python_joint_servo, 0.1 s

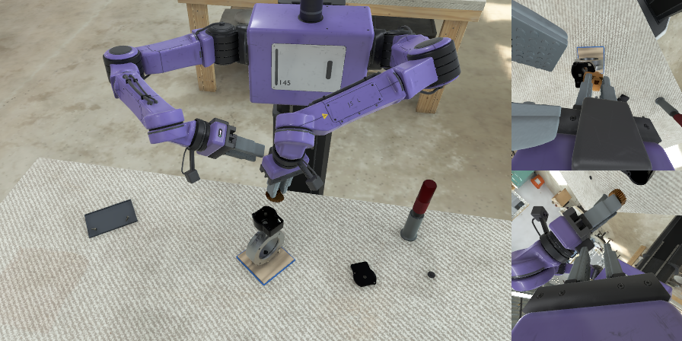R joints 97 58 90 99 -5 -84 -107, 471 -106 376, -23 84 -50, -37 -55 -75, 28. L joints 117 9 66 81 -24 -85 -60, 485 -53 275, -12 -17 -98, -59 81 -7, 19. Torso joints 766. Camera 1136 -5 1008, -69 -10 -72, -12 99 -3
right.servo_j([1.700, 1.007, 1.571, 1.722, -0.090, -1.464, -1.865])
right.gripper.move(0.028)
left.servo_j([2.036, 0.151, 1.147, 1.406, -0.422, -1.483, -1.054])
left.gripper.move(0.019)
torso.move(0.766)

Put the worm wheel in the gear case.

right.servo_j([1.703, 1.006, 1.571, 1.717, -0.086, -1.472, -1.860])
left.servo_j([2.064, -0.036, 1.057, 1.261, -0.436, -1.498, -0.867])
left.gripper.move(0.000)
